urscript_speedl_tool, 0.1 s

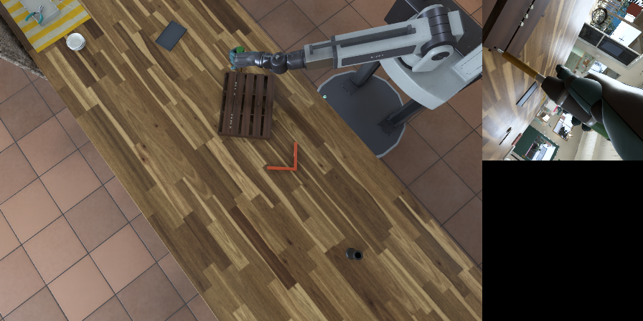R -50 1256 761, -47 25 85, -85 13 -51, 0, tips 65 96 78, 21 46 89, 5 36 83, -11 36 79, -28 42 75. Base. Camera 1434, -2 98 21, 100 2 0

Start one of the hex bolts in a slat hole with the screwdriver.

speedl(in_tool([0.010, 0.003, 0.002, 0.00, 0.00, 0.00]), a=5)
rq_move(255)
set_thumb([0.000, 0.000, 0.000])
set_index([0.000, 0.000, 0.000])
set_middle([0.000, 0.000, 0.000])
set_ring([0.000, 0.000, 0.000])
set_little([0.000, 0.000, 0.000])
set_base([0.000, 0.000, 0.00])
